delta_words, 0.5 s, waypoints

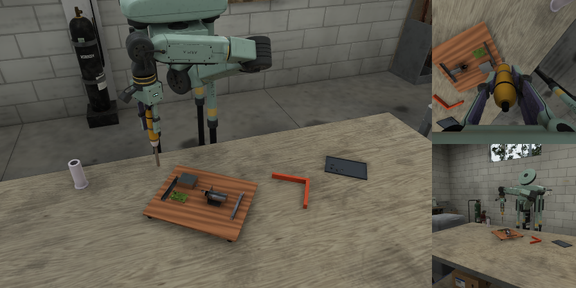R -205 524 839, 0 100 3, -72 -2 69, 29. Base. Camera 779, -1 58 81, 100 1 0

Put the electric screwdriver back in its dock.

R left 190 up 24 away 1 tipaway 0 close 29
